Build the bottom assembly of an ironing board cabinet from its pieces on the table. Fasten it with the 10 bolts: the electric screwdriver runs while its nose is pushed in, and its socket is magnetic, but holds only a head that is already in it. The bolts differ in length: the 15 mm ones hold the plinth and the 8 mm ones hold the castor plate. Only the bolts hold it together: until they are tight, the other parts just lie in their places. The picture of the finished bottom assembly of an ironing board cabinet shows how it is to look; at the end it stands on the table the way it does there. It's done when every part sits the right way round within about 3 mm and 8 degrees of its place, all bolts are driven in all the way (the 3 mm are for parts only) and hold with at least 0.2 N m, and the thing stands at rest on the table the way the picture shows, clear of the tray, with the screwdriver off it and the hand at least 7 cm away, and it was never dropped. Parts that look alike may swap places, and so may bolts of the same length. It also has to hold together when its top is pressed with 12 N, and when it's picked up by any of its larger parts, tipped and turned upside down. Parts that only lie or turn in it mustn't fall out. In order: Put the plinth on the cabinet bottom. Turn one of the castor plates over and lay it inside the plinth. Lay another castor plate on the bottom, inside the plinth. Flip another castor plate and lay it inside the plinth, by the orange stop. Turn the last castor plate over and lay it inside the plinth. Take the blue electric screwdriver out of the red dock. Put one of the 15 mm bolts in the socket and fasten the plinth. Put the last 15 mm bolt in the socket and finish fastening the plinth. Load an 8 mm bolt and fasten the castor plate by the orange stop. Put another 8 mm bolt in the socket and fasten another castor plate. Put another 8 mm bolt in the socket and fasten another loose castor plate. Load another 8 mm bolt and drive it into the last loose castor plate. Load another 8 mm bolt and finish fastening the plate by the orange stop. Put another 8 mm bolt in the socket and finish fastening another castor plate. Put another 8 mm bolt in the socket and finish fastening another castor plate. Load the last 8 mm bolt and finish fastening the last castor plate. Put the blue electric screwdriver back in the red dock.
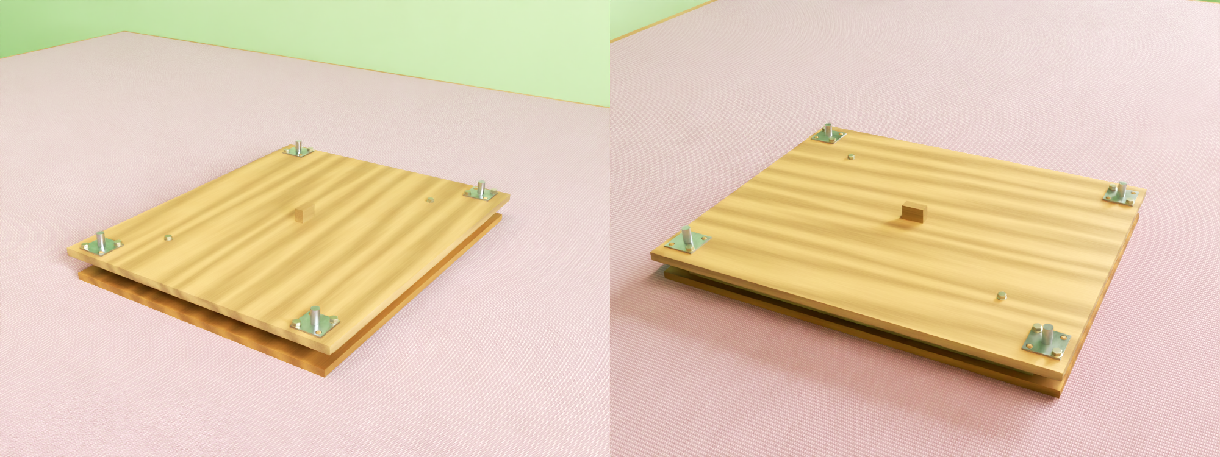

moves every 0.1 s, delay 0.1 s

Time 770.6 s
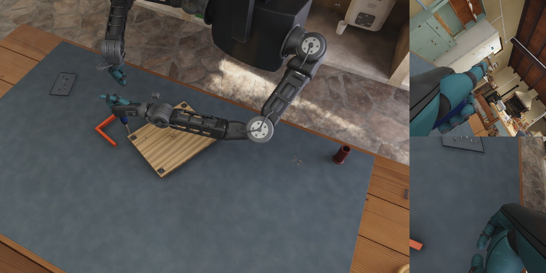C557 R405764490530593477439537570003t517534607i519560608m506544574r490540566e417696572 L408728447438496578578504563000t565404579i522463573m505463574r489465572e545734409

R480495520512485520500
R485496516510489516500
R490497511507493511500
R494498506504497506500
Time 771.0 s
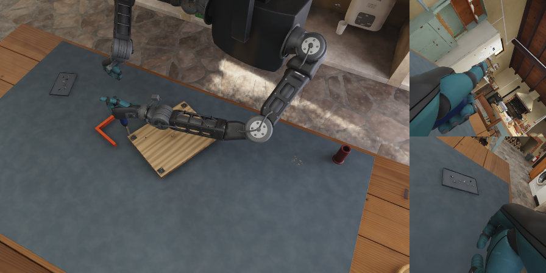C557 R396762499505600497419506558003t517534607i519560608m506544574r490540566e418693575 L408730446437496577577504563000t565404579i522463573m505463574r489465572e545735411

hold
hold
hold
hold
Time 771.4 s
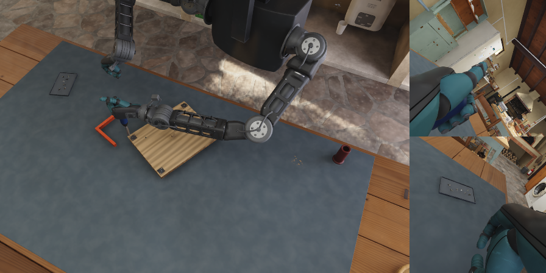C557 R394762501500600500417500556003t517534607i519560608m506544574r490540566e418693575 L408730446437496577577504563000t565404579i522463573m505463574r489465572e545735411

hold
hold
hold
hold
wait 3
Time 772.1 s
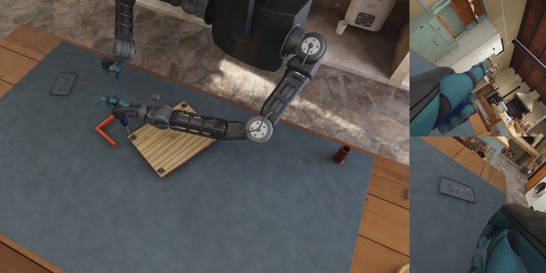C557 R394762501500600500417500556003t517534607i519560608m506544574r490540566e418693575 L408730446437496577577504563000t565404579i522463573m505463574r489465572e545735411

hold
hold
hold
hold
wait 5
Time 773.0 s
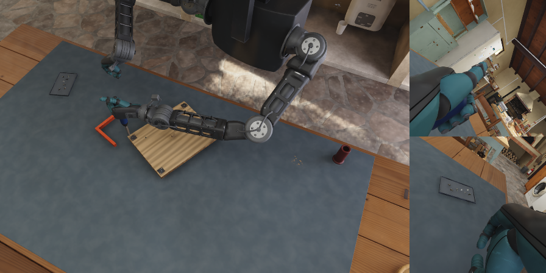C557 R394762501500600500417500556003t517534607i519560608m506544574r490540566e418693575 L408730446437496577577504563000t565404579i522463573m505463574r489465572e545735411

hold
hold
hold
hold
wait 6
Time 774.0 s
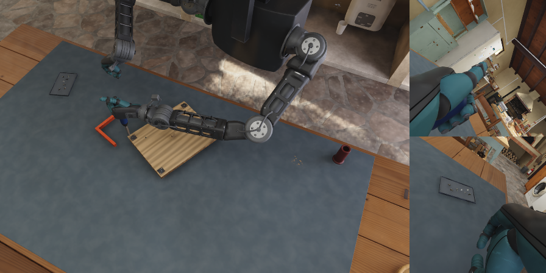C557 R394762501500600500417500556003t517534607i519560608m506544574r490540566e418693575 L408730446437496577577504563000t565404579i522463573m505463574r489465572e545735411

hold
hold
hold
hold
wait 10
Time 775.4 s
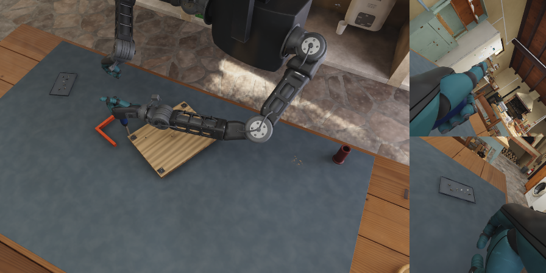C557 R394762501500600500417500556003t517534607i519560608m506544574r490540566e418693575 L408730446437496577577504563000t565404579i522463573m505463574r489465572e545735411

hold
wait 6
L500500500
L501503499
L502505499
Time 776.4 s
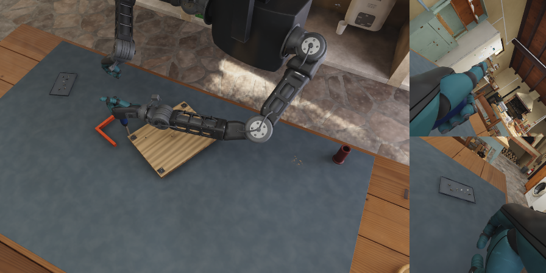C557 R394762501500600500417500556003t517534607i519560608m506544574r490540566e418693575 L408730446437496577577504563000t565404579i522463573m505463574r489465572e545735411

L502506500
L501505501
R500500500
hold
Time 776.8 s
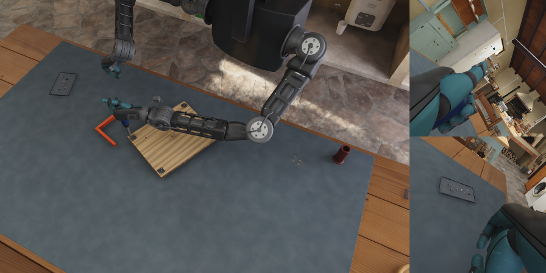C557 R394762501500600500417500556003t517534607i519560608m506544574r490540566e418693575 L408733446437496577577504563000t565404579i522463573m505463574r489465572e546736411

hold
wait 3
L499500499
hold
L500500500
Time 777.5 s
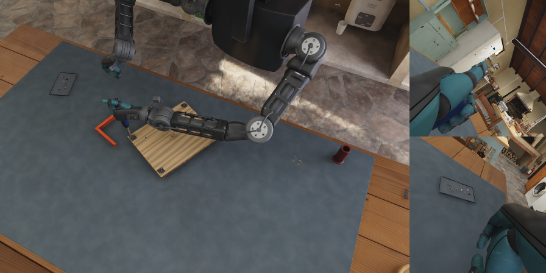C557 R394762501500600500417500556003t517534607i519560608m506544574r490540566e418693575 L408733446437496577577504563000t565404579i522463573m505463574r489465572e546736411

L500500500
L500501500
hold
hold
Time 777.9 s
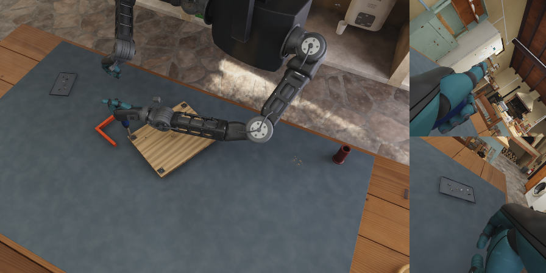C557 R394762501500600500417500556003t517534607i519560608m506544574r490540566e418693575 L408734446437496577577504563000t565404579i522463573m505463574r489465572e546736411

L500500500
L500501500
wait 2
L499501500
hold
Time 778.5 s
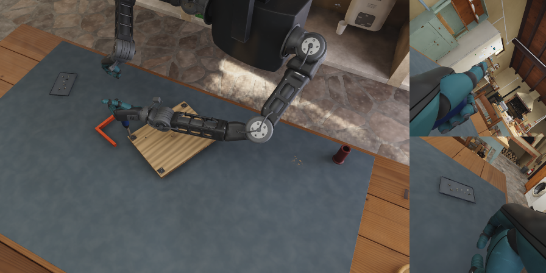C557 R394762501500600500417500556003t517534607i519560608m506544574r490540566e418693575 L408734446437496577577504563000t565404579i522463573m505463574r489465572e546736411

hold
hold
hold
Le500495499
hold
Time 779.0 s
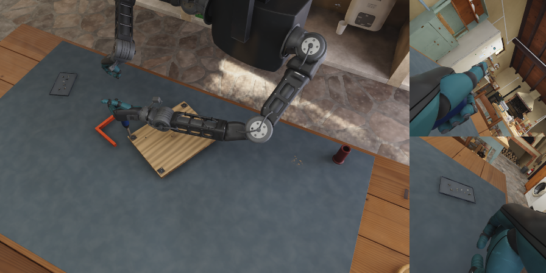C557 R394762501500600500417500556003t517534607i519560608m506544574r490540566e418693575 L408734446437496577577504563000t565404579i522463573m505463574r489465572e546736411

hold
Li500499495
hold
hold
hold
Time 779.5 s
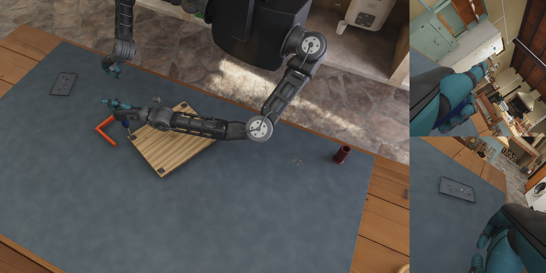C557 R394762501500600500417500556003t517534607i519560608m506544574r490540566e418692575 L408734446437496577577504563000t565404579i522463572m505463574r489465572e546735411

hold
hold
hold
hold
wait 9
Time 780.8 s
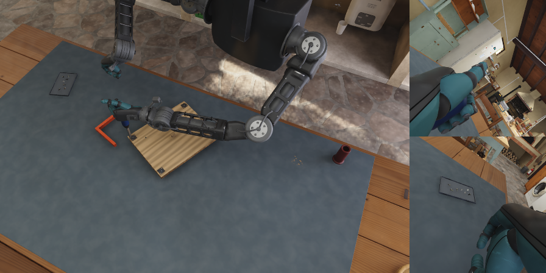C557 R394762501500600500417500556003t517534607i519560608m506544574r490540566e418692575 L408734446437496577577504563000t565404579i522463572m505463574r489465572e546735411

L500502500
L500503500
L500504501
L500504501r499499496
L500504501
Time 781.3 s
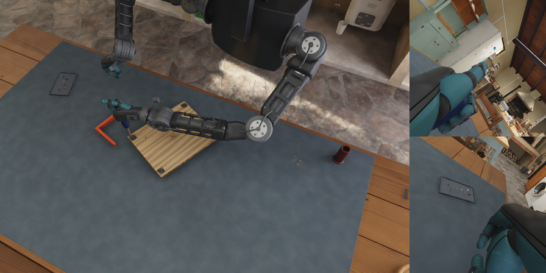C557 R394762501500600500417500556003t517534607i519560608m506544574r490540566e418692575 L408734447437496577577504563000t565404579i522463572m505463574r489465572e546735411

L500504501
L501505501
hold
L500503501
